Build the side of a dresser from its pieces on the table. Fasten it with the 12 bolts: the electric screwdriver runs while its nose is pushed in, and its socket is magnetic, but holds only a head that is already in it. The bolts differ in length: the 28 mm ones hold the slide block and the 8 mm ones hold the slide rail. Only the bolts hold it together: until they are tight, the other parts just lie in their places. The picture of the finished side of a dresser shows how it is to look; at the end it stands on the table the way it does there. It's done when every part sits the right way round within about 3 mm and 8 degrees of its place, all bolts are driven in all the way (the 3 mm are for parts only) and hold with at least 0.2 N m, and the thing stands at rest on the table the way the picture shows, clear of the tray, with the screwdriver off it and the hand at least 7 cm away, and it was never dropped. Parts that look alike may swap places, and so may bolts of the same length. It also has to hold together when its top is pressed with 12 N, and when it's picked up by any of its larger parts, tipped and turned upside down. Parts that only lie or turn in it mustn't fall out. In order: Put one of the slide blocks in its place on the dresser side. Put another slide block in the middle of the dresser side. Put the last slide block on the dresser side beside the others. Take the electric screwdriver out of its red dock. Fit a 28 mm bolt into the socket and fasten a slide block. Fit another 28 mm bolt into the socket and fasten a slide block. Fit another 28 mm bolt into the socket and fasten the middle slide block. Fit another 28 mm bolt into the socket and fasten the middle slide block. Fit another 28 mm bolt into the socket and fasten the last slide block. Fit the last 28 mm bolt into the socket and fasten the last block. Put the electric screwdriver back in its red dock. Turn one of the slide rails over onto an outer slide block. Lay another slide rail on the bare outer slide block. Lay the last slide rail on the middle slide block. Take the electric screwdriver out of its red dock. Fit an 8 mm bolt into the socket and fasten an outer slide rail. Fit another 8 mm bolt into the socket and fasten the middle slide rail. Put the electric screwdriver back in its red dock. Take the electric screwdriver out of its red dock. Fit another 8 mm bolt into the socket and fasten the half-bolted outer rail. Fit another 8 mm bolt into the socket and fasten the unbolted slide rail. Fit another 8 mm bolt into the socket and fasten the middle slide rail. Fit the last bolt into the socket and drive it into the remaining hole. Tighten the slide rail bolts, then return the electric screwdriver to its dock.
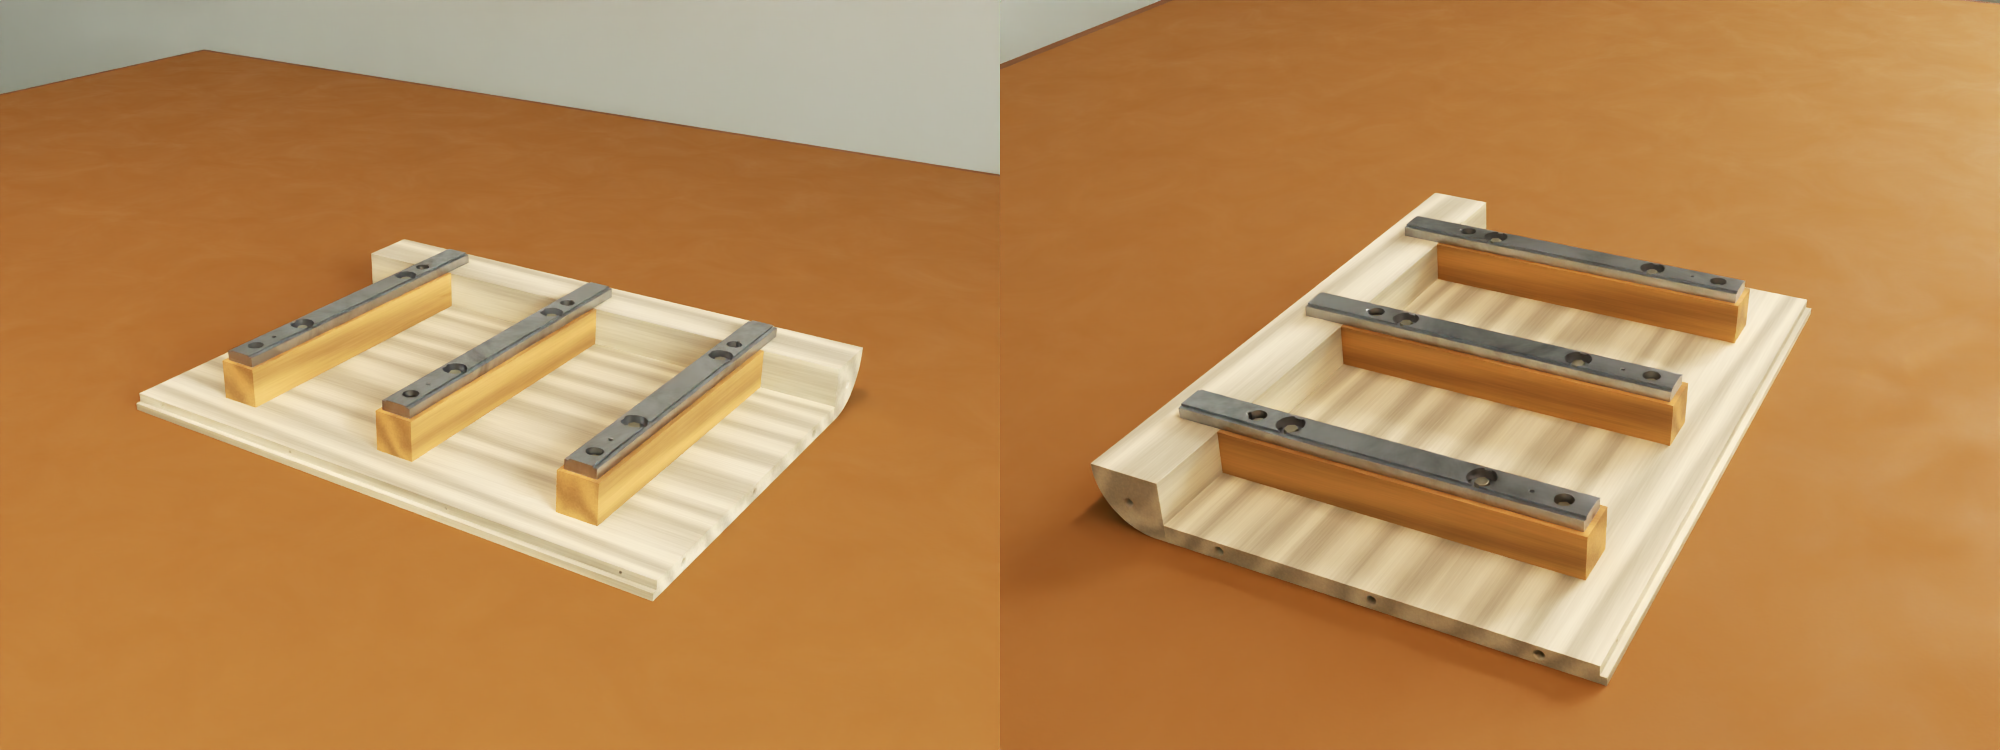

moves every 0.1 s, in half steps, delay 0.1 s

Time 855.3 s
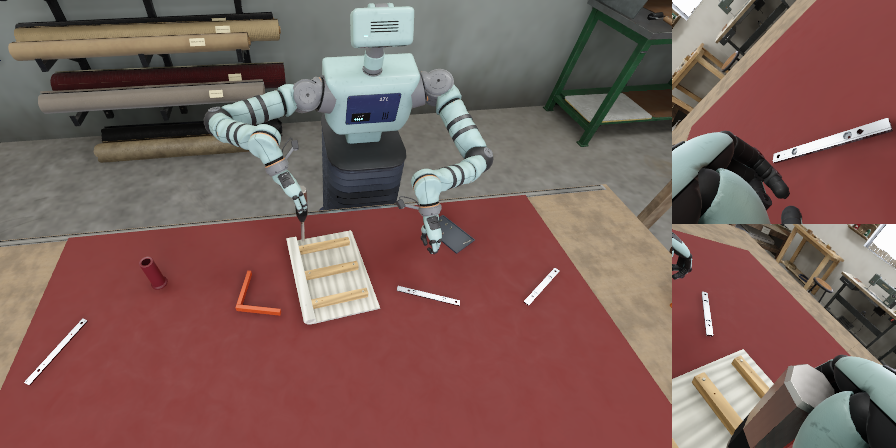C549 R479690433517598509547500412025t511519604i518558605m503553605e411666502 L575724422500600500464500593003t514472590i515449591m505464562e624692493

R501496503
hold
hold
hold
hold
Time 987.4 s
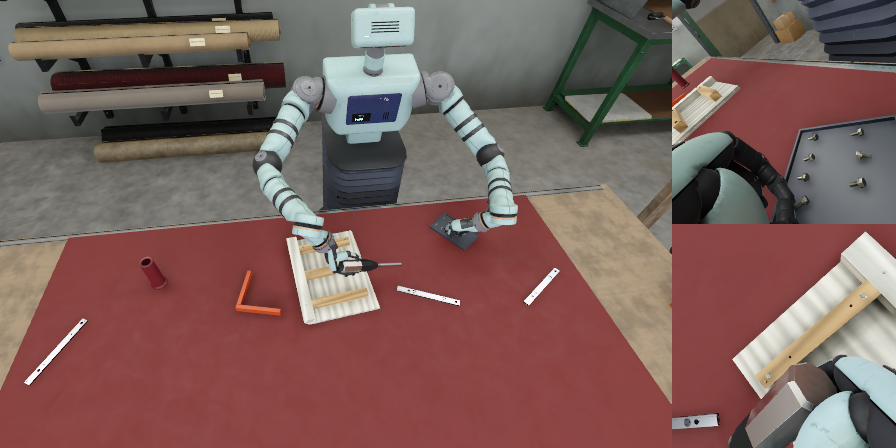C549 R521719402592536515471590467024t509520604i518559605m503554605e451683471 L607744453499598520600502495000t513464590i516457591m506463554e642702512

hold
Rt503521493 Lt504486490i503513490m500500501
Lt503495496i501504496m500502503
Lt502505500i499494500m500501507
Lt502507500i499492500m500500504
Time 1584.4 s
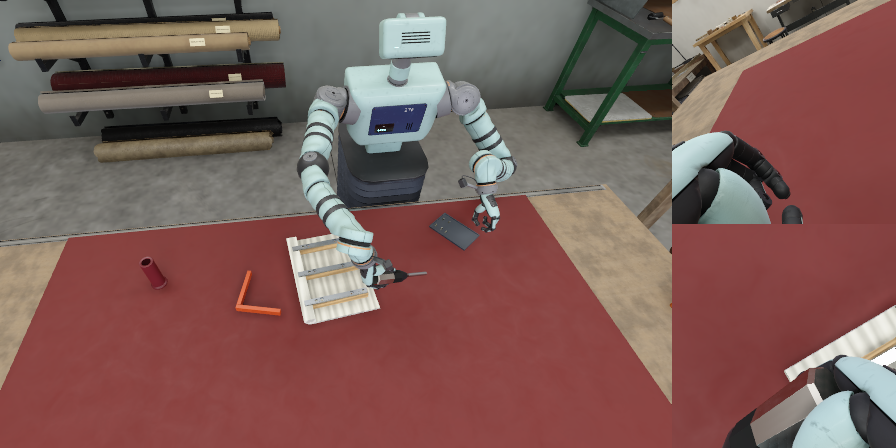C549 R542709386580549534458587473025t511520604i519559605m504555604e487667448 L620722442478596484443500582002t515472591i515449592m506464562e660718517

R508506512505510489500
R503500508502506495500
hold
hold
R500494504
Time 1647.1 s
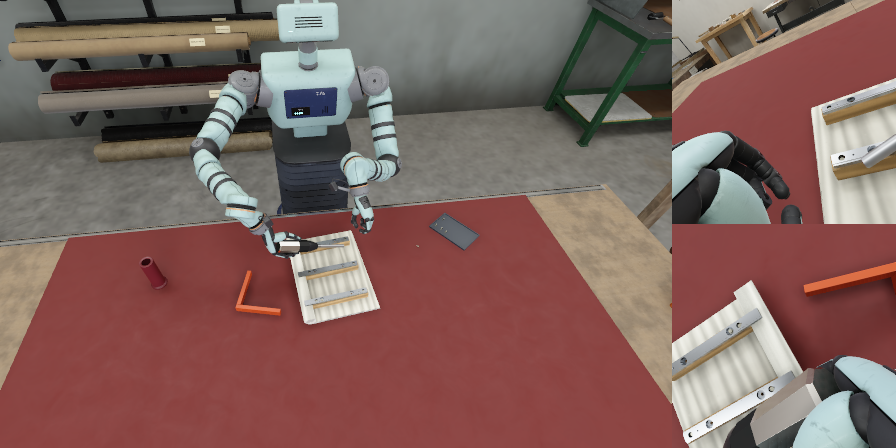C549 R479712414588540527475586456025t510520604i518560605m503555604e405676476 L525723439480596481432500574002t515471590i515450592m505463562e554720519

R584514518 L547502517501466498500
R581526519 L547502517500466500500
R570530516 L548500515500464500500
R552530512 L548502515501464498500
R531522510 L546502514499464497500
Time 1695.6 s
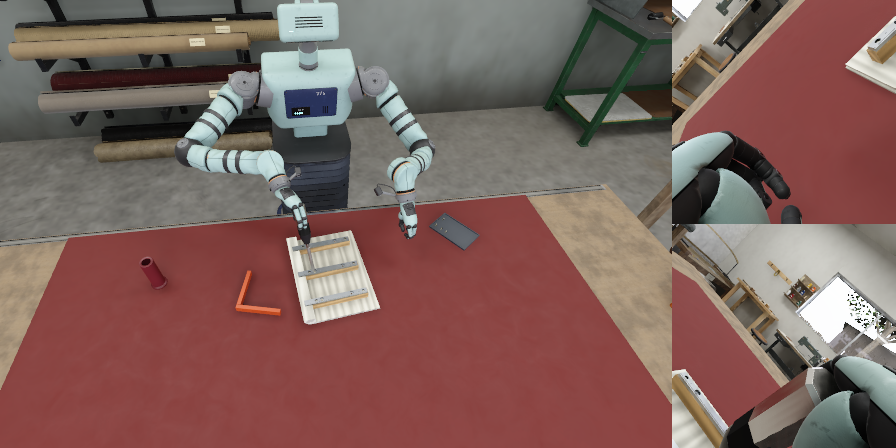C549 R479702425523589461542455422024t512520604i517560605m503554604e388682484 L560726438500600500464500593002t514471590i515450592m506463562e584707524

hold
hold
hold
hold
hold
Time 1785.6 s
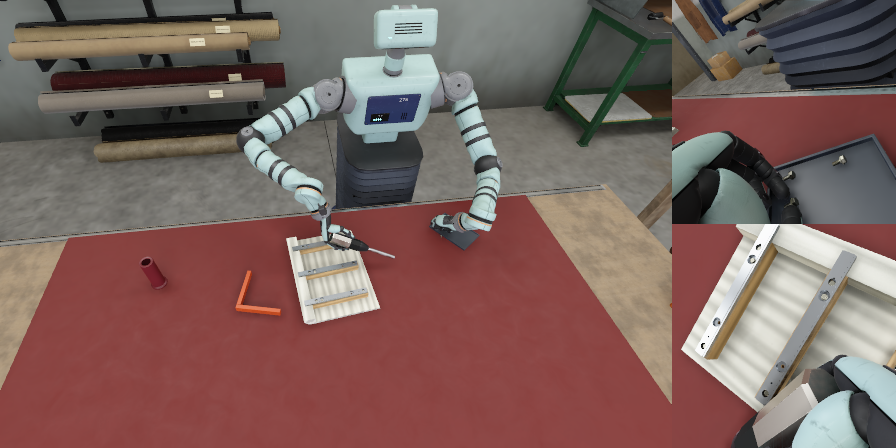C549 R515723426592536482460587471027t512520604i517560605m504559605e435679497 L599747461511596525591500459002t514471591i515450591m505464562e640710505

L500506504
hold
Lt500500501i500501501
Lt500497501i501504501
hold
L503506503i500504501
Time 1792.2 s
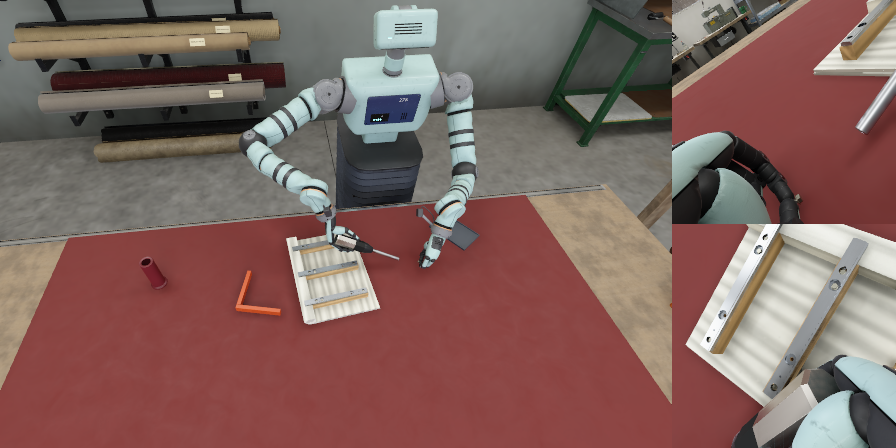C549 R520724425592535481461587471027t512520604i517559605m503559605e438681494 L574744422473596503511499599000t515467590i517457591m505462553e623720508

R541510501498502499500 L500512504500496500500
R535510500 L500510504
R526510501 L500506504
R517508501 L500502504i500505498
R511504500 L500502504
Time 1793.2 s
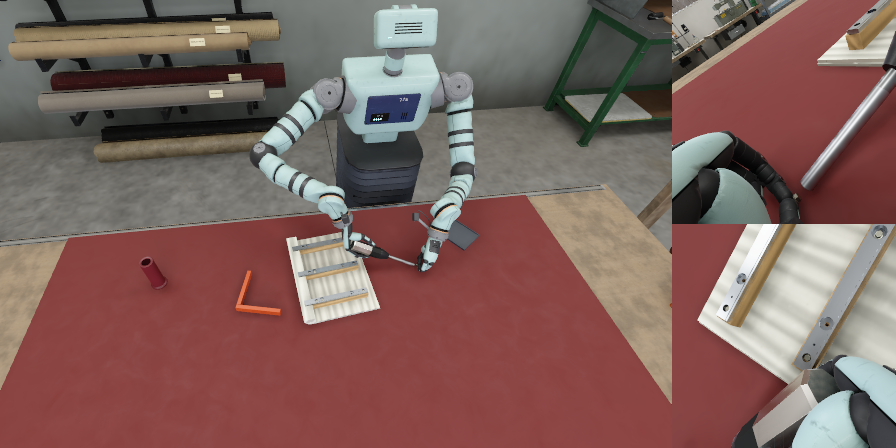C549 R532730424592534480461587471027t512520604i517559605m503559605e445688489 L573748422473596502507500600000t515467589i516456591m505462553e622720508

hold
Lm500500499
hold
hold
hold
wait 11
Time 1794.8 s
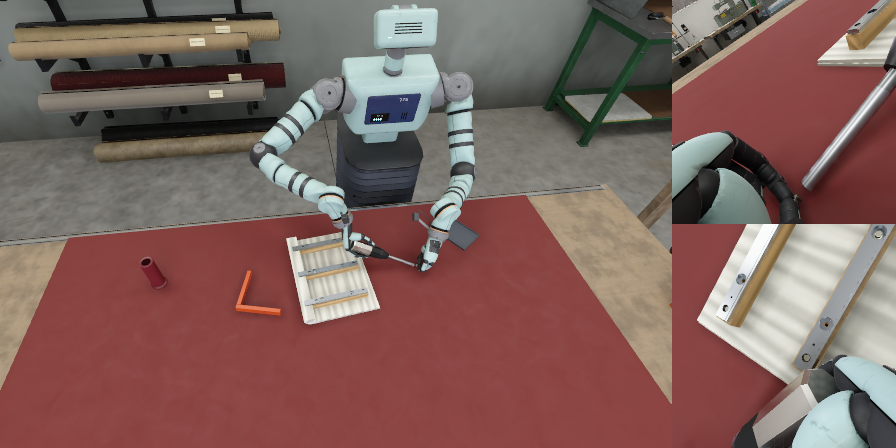C549 R532730424592534480461587471027t512520604i517559605m503559605e445688489 L573748421473596502507500600000t516467590i516457591m505462553e622720508

hold
R502494505
R503496508
R503498508
Rm501496499
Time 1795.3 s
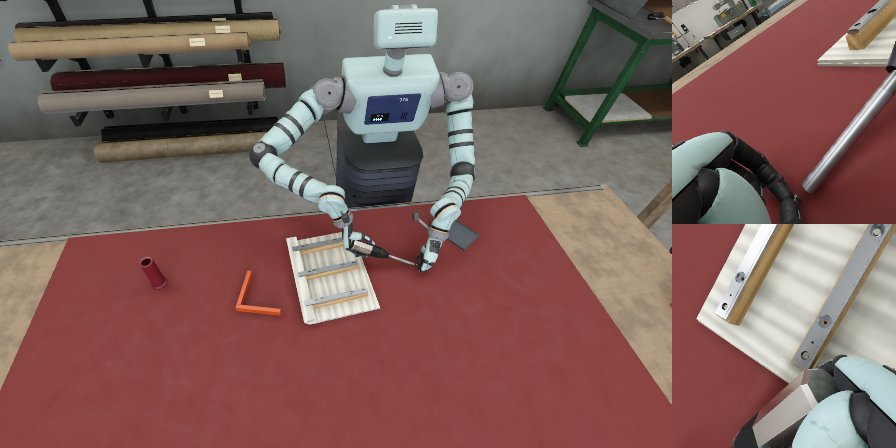C549 R532730425592534479461587471027t512520604i517559605m503559605e445688489 L573748421473596502507500600000t516467590i516457591m505462553e622720508

R502496505
hold
R501494503
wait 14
Rt504521493
hold
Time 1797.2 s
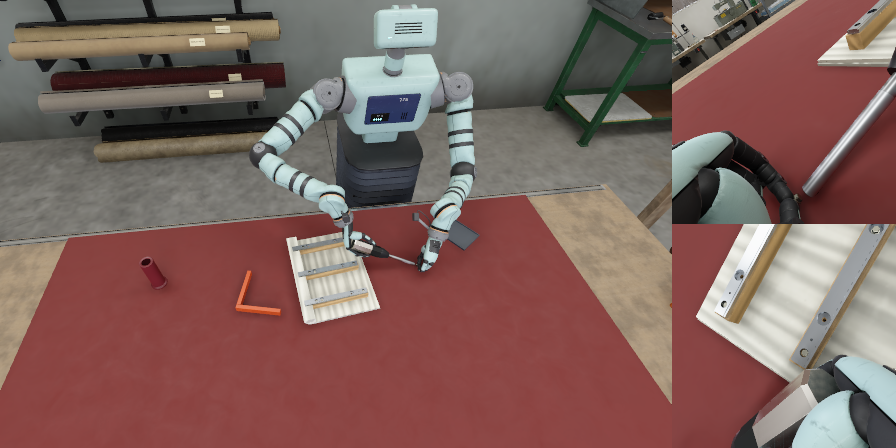C549 R532730426592534480461587471027t512520604i517559605m504559605e445688489 L573748421473596502507500600000t516467590i516457591m505462553e622720508

R503496503
R505496502
R508496501
R508496501
R508496501
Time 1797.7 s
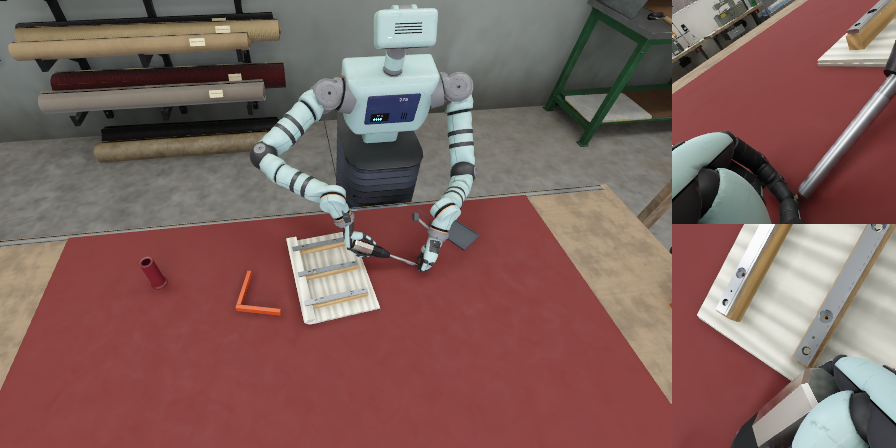C549 R533730426592534480461587471027t513520604i517559605m504559605e446688489 L573748421473596502507500600000t516467590i516457591m505462553e622720508

R508494501
R507494503
R507496503
R510498502
R511498500
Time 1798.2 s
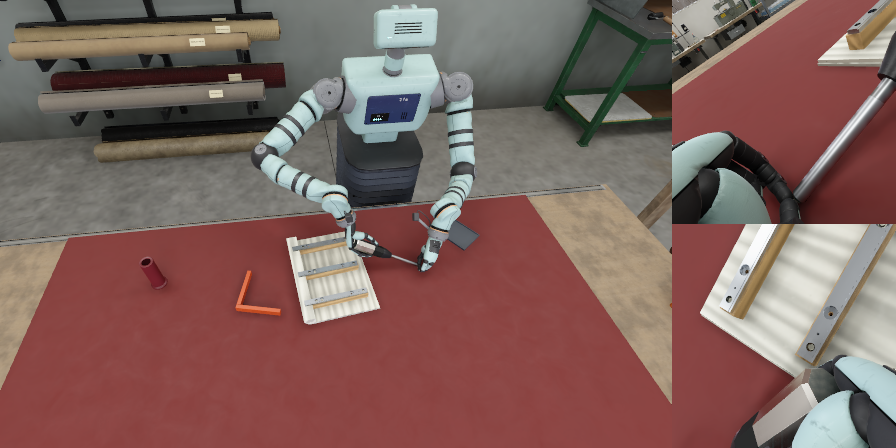C549 R534730425592534479461587471027t513520604i517560605m504559605e446689488 L573748421473596502506500600000t516467590i516457591m505462553e622720508

R510496502
R512496503 L500502504
R512496503 Lt501494497i500504499
R511498500
R511498500
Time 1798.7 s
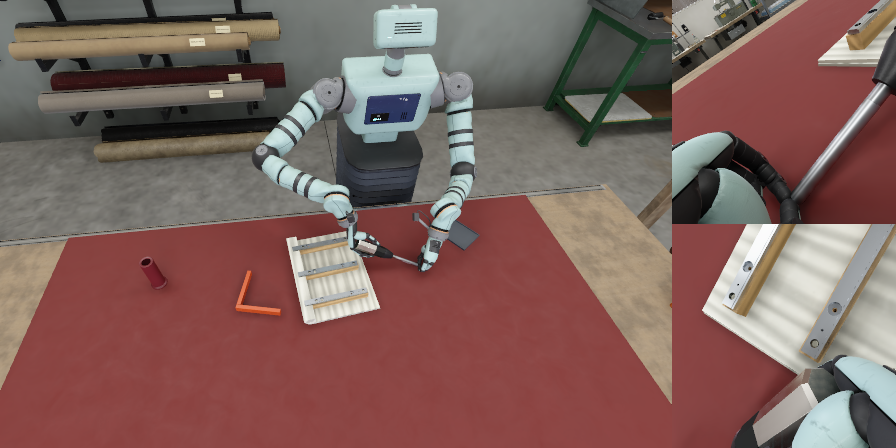C549 R536730425592534479461587471027t513520604i517560605m504559605e447689487 L573748422473596502506500600000t515467590i516457591m505462553e622720508

R513498501
hold
R508498501
hold
R508498501501500498500 Li501504498
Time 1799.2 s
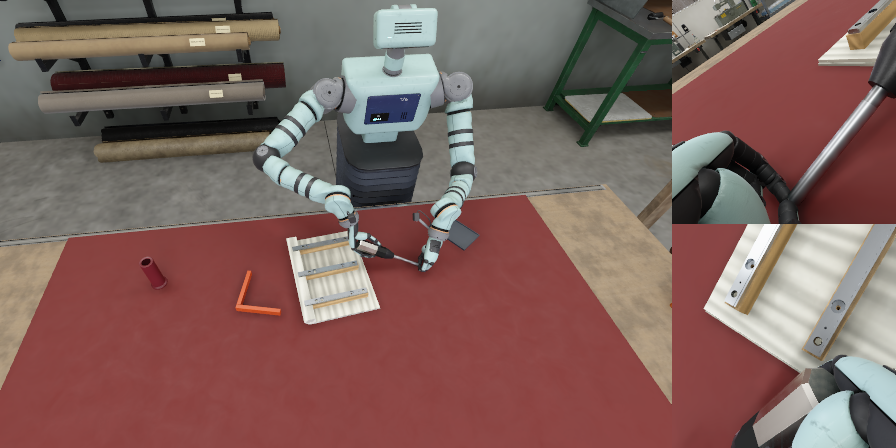C549 R536730425592534479461587471027t513520604i517560605m504559605e448689487 L573748422473596502506500600000t514467590i516456591m505462553e622720508

hold
Rt503521494
Lt503495498
Lm500500501
hold
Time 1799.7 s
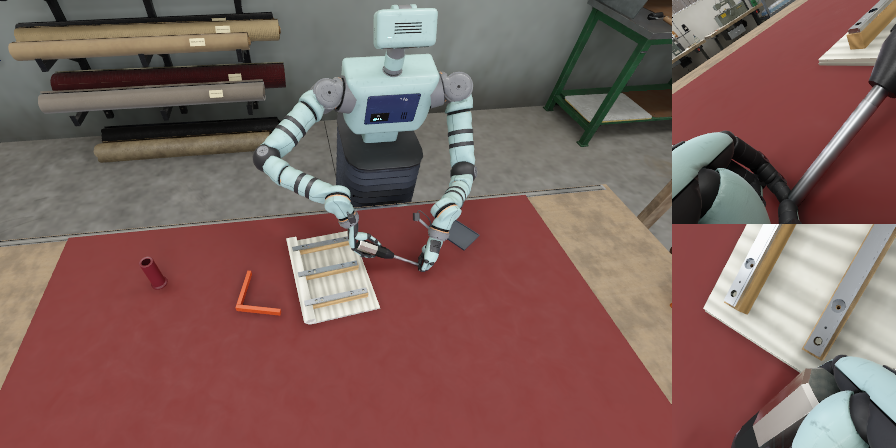C549 R536730425592534479461588471027t512520604i517559605m504559605e448689487 L573748422473596502506500600000t515467590i516456591m505462553e622720508

Lt502495497
Ri500481494 Lt502495498
Lt501498499i500502499
Lt500500501i500500501
Lt500501500i500499500
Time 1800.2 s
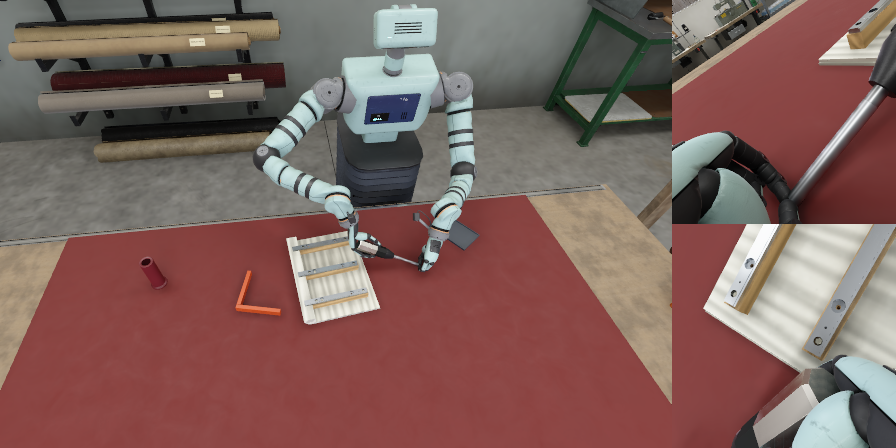C549 R536730425592534479461588471027t512520604i518559605m504559605e448689487 L573748422473596502506500600000t515467589i516456591m505462553e622720508

Lt500502500i500498500
Lt501503500i500497500
Lt501504500i500496500
Lt501505501i500495501
Lt501505501
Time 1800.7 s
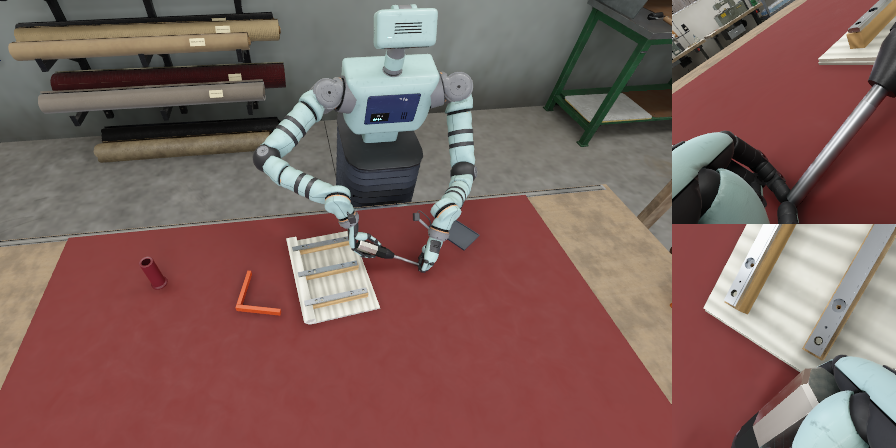C549 R536730425592534480461588471027t512520604i518559605m504559605e448689487 L573748422473596502506500600000t514469589i516454590m505462553e622720508

hold
Lt501502501i499498501
hold
hold
R499494502t504521494 Lt501501502
R497494503 Lt500500502i500498502
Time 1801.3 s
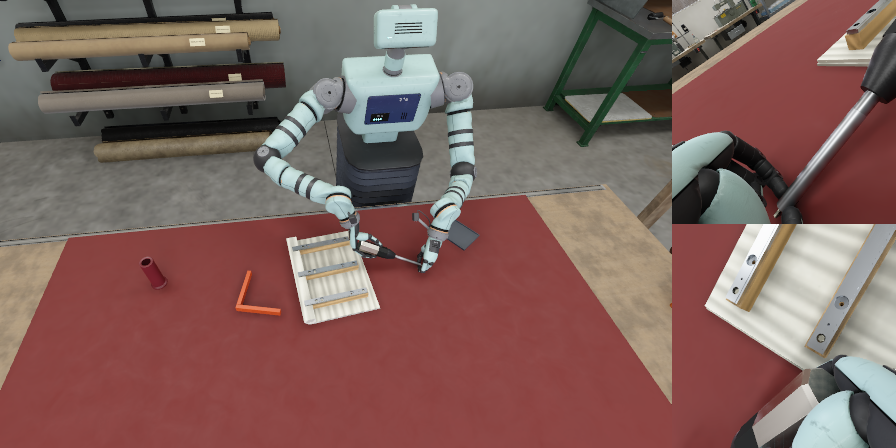C549 R537731425592534480461588471027t512520604i518559605m504559605e448690487 L573748422473596502507500600004t515473589i516451591m505462553e622721508

R492494503
R488494503
R480490504 Li500499501
R476488505 Li500500501
R480488504
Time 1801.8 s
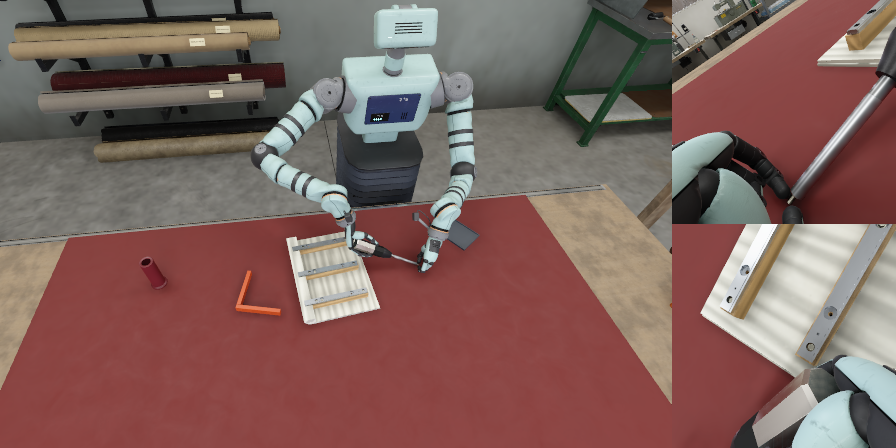C549 R533729426592534479461588471027t513520604i518559605m504559605e445688489 L573748422473596502507500600004t515473590i516451592m505462553e622720508

R488488503
R495492502
R497494501 Lt499500500
hold
Lt499499500
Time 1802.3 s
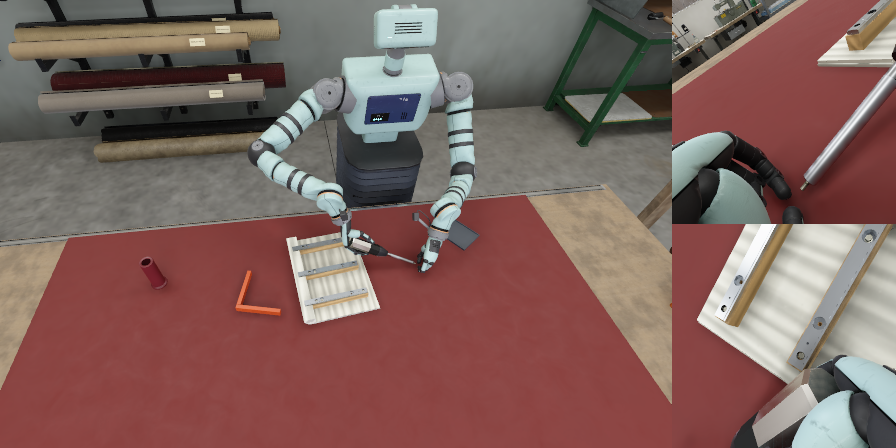C549 R531728426592534480461588471027t513520604i518559605m504559605e444687490 L573748422473596502506500600004t515473590i516451592m505462553e622720508

hold
Li500500501
hold
Rt505521494 Li500500501
Li499500500
L501502503i499500500
Rt503521493
Li501500500
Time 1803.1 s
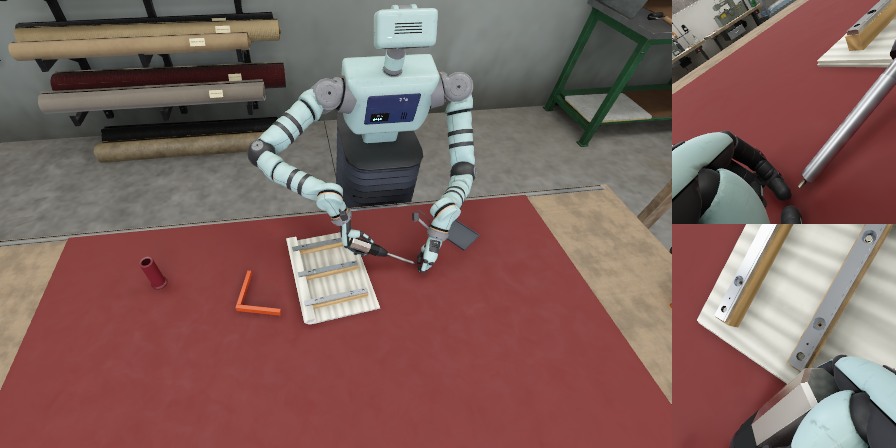C549 R531728426592534480461588471027t514520604i518560605m504559605e444687490 L573748422473596502507500600002t514472590i515452591m505462553e622720508

hold
hold
hold
hold
hold
hold
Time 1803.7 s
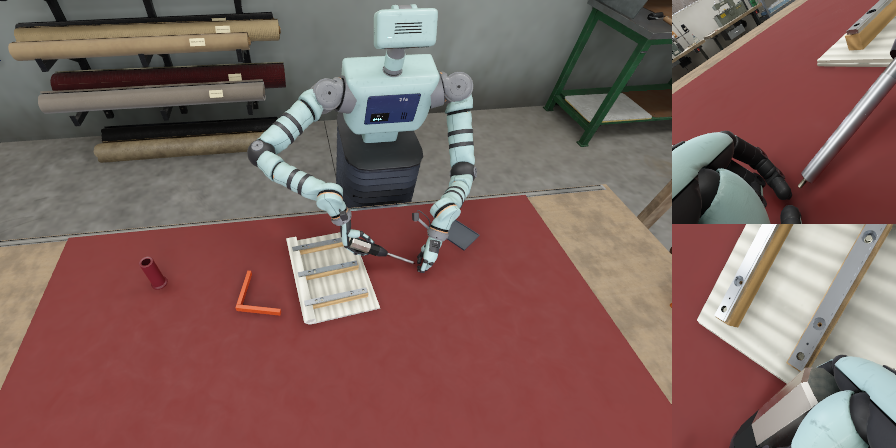C549 R531728426592534480461588471027t514520604i518560605m504559605e444687490 L573748422473596502507500600002t514472590i516452591m505462553e622720508

Rt502521494 Li499500500
hold
hold
Li500499501
Rt503521493 Lt500501501
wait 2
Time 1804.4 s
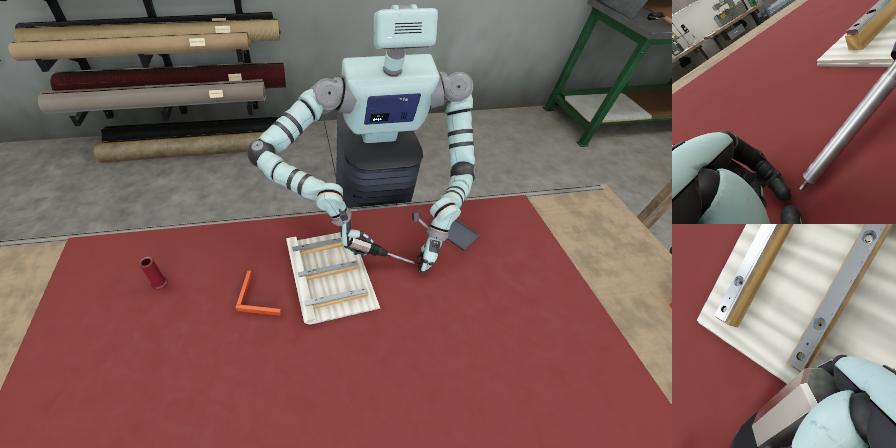C549 R531728426592534480461588471027t513520604i518560605m504559605e444687490 L573748422473596502507500600002t515472590i516452591m505462553e622720508

hold
hold
hold
hold
hold
hold
hold
Lt500502501
hold
hold
Li500498501
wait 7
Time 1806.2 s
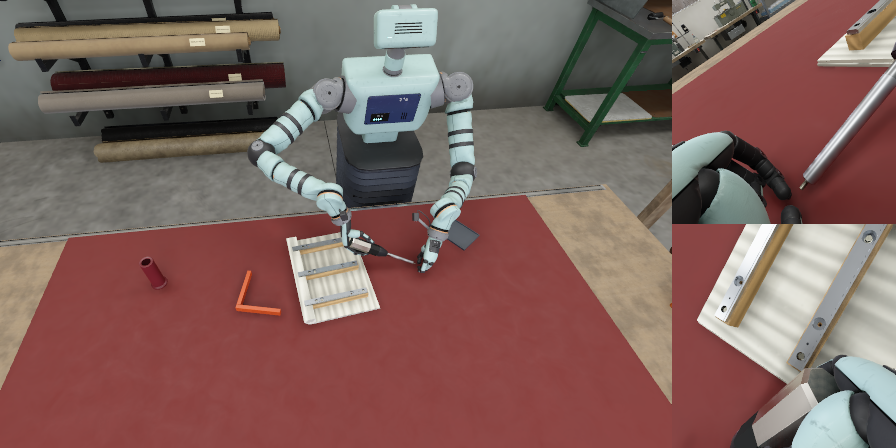C549 R531728426592534480461588471027t513520604i518560605m504559605e444687490 L573748422473596502507500600002t515472590i516452591m505462553e622720508

R498492504 L501498503t500501501i500499501
R492484503 L503490503t500500501
R482470501499498502500 L502470505
R475454497498494504500 L499444506t500499500i499499500m500501502
R474438488498486505500 L499432506500504500500t500499500m500500505
R483426475496478509500 L503434508500510500500m500500505
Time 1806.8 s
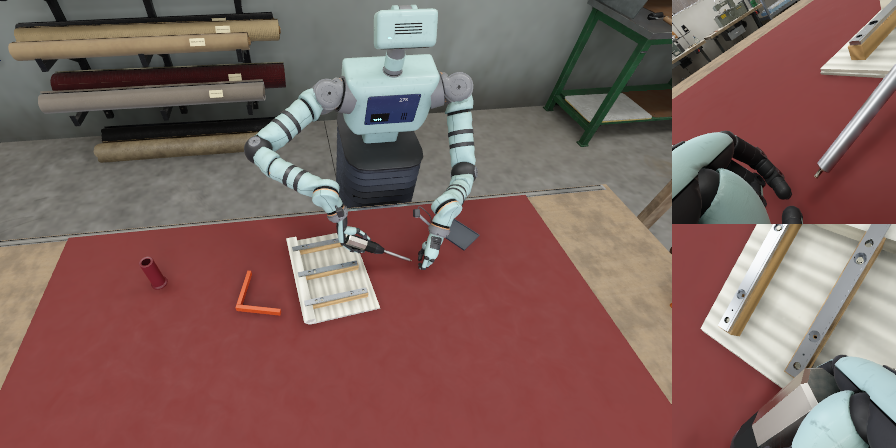C549 R527723425592535481461587470027t513520604i518560605m504559605e441682491 L573742422473596502507500600003t515472590i516451592m505463554e622720507

R490422463493474515500 L508450512500518500500m500500505
R493424457493470516500 L510472516500526500500m500500502
R495434458491468516500 L513488519500532500500m500500502
R497448459491468516500 L512494521499536502500m500500502
R498462462491470516500 L512494521501538503500
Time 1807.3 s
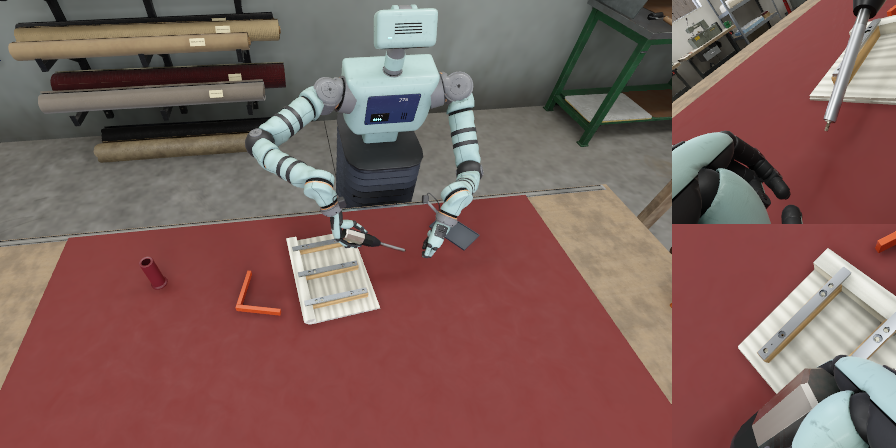C549 R523705416589546502460580455027t513520604i518560605m504559605e446672484 L575732425475596507526500597002t515471590i515450592m505463560e627716505

R501470463489470515500 L511494520502538501500
R502472466489470515500 L511496520500536500500m500500501
R503474469486470516500 L512498523500536500500
R505474469486470516500 L513496524500536500500
R505474469487470514500 L512496523502536501500
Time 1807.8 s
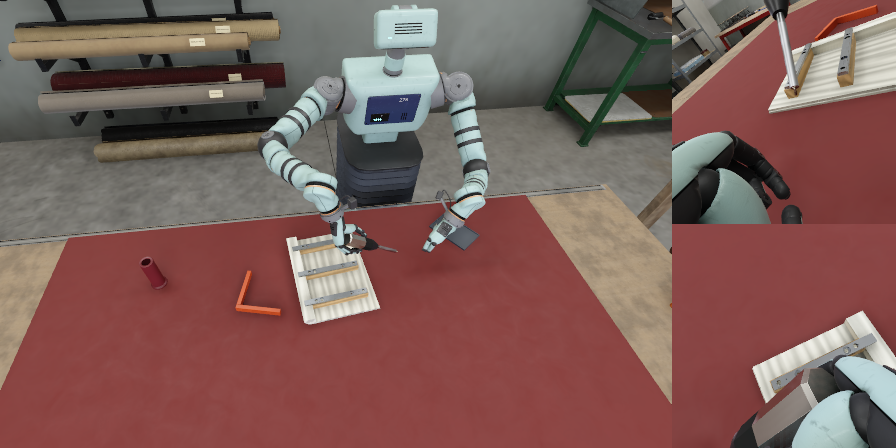C549 R522698406577560522465569437027t513520604i518560605m504559605e458668475 L578732431478596515558500582002t515471590i515450592m506463562e632714505

R506476472487470514500m500495499 L512496521502536501500
R506478472484472515500 L512494521500536500500
R506478476484472515500 L510496522500536500500
R509476480483470512500m500495498 L510498522500538500500
R506476481483470512500 L510498522500538500500
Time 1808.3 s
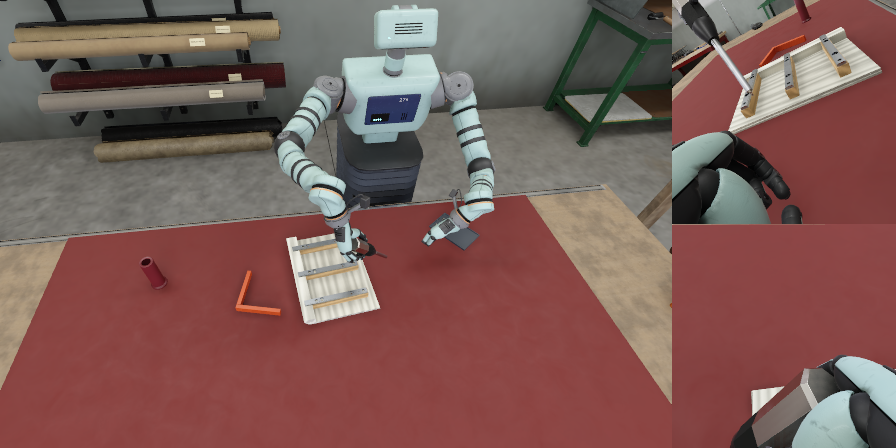C549 R523693397559573534477556421027t513520604i518560605m504559605e471664469 L581731437485596522582500557002t515471590i515450592m506463562e634711503

R504476482483472512500 L509498524500536500500
R502478486481472513500 L511496525502536501500
R503480488482470511500 L511496525503536499500
R502480490482472511500 L509496524501536498500
R501482492480472511500 L509496524500536500500e489488486
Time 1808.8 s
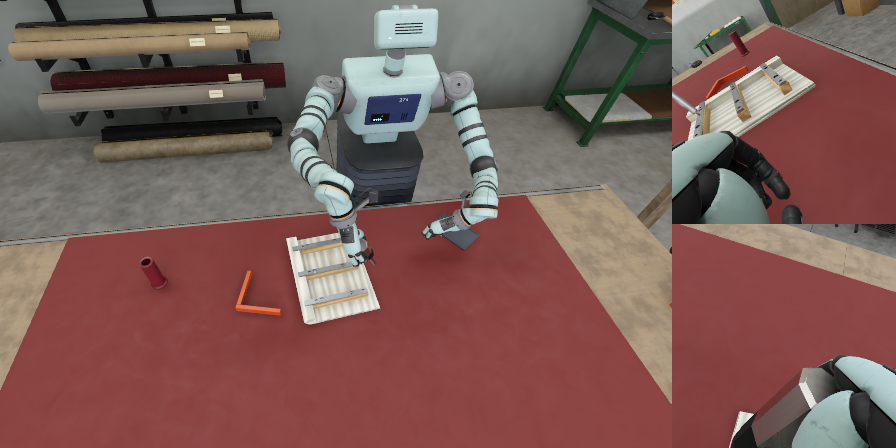C549 R523689392540584536496541409026t513520604i518559605m503559605e482659466 L584732443493596526597500525002t515471590i515450592m506463562e635707500

R499482493479472508500 L510496522500536500500
R499486493479472508500 L509496524500538500500
R498486495479472508500 L509498524500538500500
R496486498480472506500m501496499 L509498524500536500500
R493492501478472505500 L511496525501536498500
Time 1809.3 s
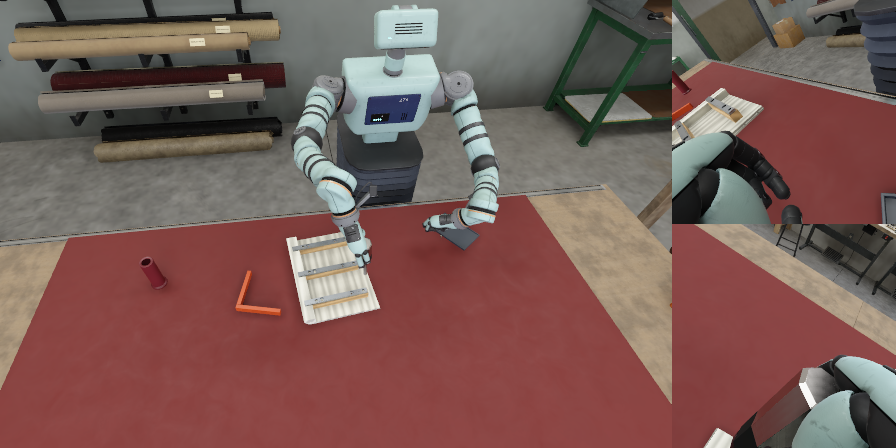C549 R523686388523593527519523405026t513520604i518559605m503559605e483658466 L587732448502596527599500490002t515471590i515450592m506463562e634704498

R491498500478472505500t502521494 L509496524501536498500
R489506500479474504500 L507496523500536500500
R488516501481476503500 L507496523500536500500
R490522502484482502500 L508498521500534500500e504474486
R492520503489488500500 L509500519500530500500
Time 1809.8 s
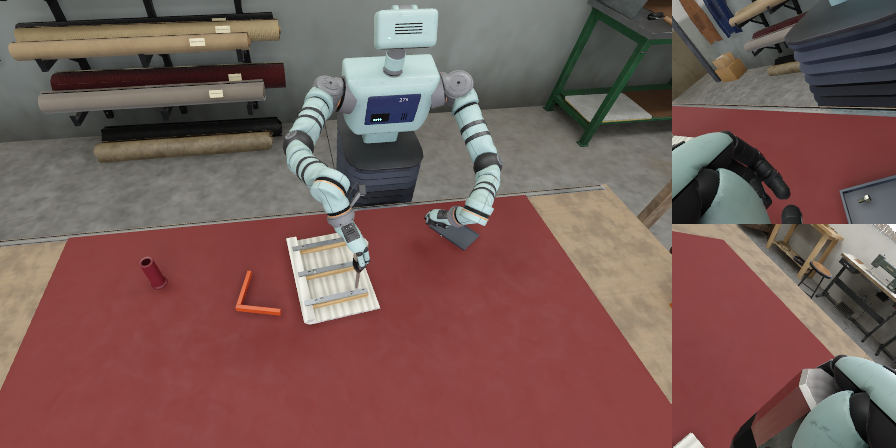C549 R520688386513598513542506410027t512520604i518559605m504559605e476663468 L590732454512596524590500456002t515471590i515450592m506463562e635700496

R497514503t503522493 L508504517502522501500e502482490
R501506503498498499500 L505506513502514501500
L503504508500508500500
R500496504t504522493 L500500504
hold
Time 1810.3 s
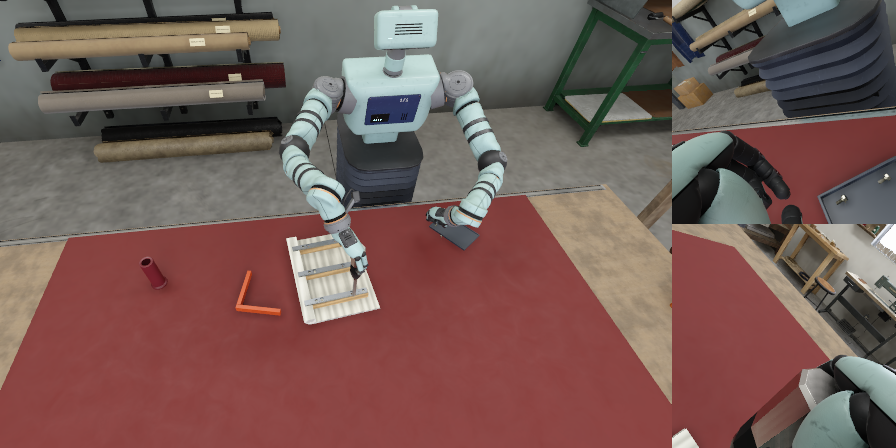C549 R518693385512599508548501412027t512520604i518559605m504559605e474667468 L591734457516596522580500440002t515471590i515450592m506463562e637696494

hold
hold
hold
hold
hold
hold
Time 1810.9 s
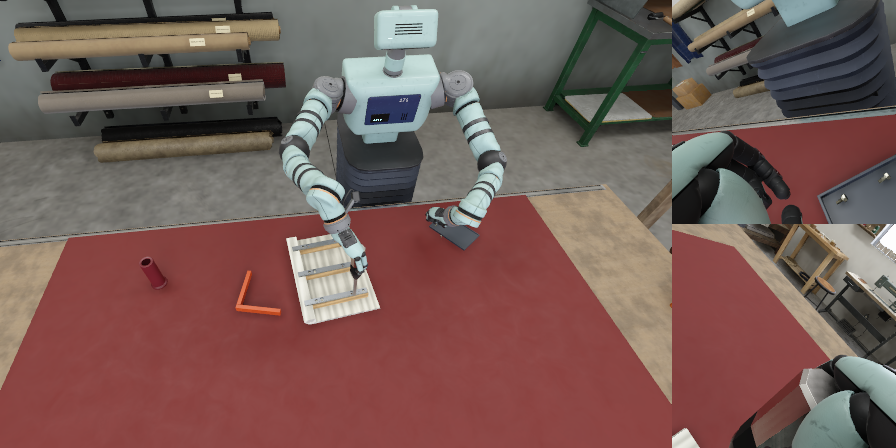C549 R518693385512599508547502412027t513520604i518559605m504559605e474667468 L591734457516596522580500440002t515471590i515450592m506463562e636696494

hold
hold
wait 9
Rt502522493
hold
hold
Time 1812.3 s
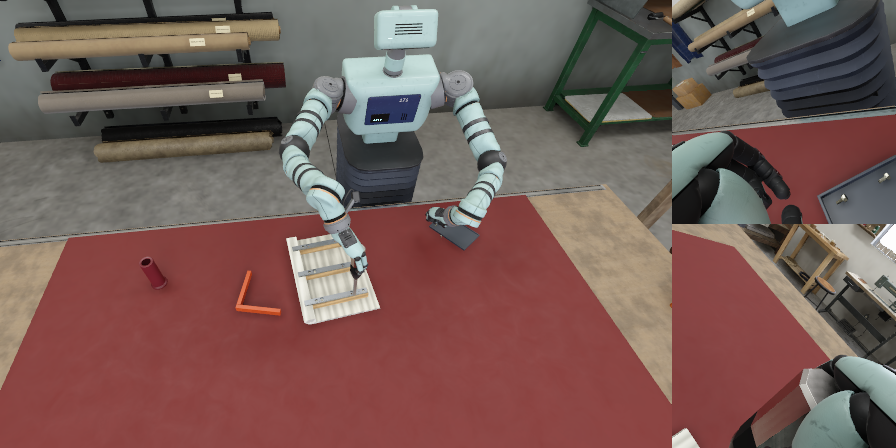C549 R518693385512599508547502412027t513520604i518559605m504559605e474667468 L591734457516596522580500440002t515471590i515450592m506463562e636696494

hold
Rt503522493
hold
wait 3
Rt504522493
hold
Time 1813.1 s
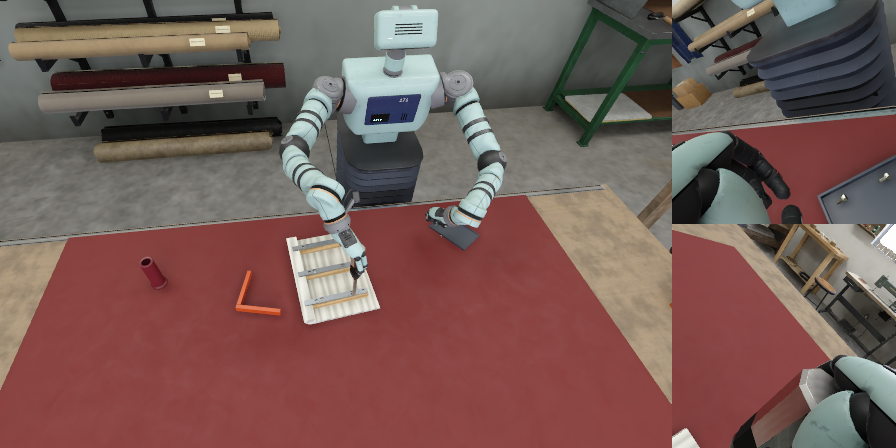C549 R518693385512599508547502412027t512520604i518559605m504559605e474667468 L591734457516596522580500440002t515471590i515450592m506463562e636696494

hold
hold
hold
hold
Rt502522493
hold
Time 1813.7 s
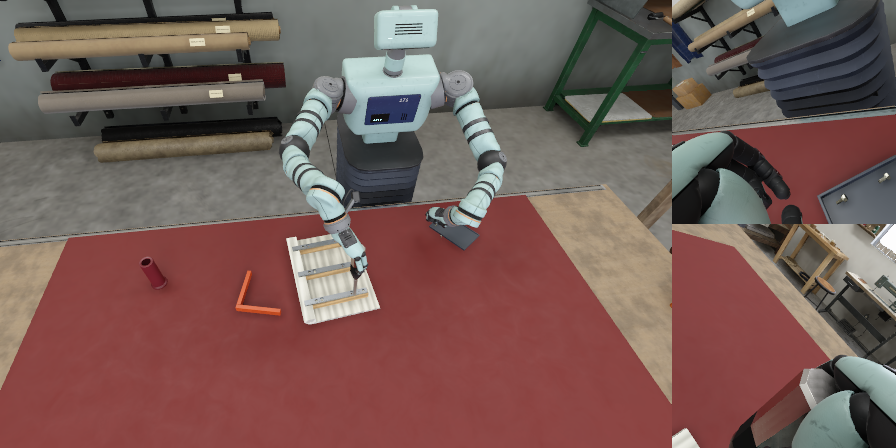C549 R518693385512599508547502412027t513520604i518559605m504558605e474667468 L591734457516596522580500440002t515471590i515450592m506463562e636696494

hold
hold
hold
R501494507
R501494513t503522493
R498496519
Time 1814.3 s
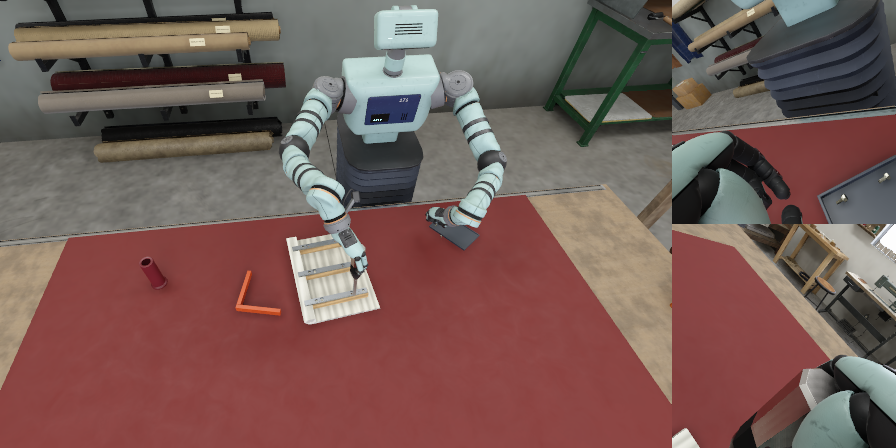C549 R518693386512599508547502412027t513520604i518559605m504559605e473667468 L591734457516596522580500440002t515471590i515450592m506463562e636696494

R495498522
R495500522
R498502519
R499504513
R501502507
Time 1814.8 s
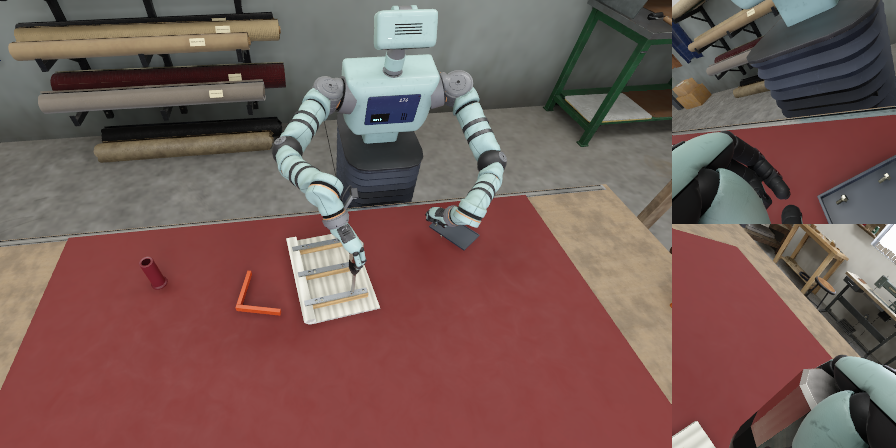C549 R517694390512599508547501412027t513520604i518559605m504559605e468669470 L591734457516596522580500440002t515471590i515450592m506463562e636696494

R500500504
R501500503
hold
hold
hold
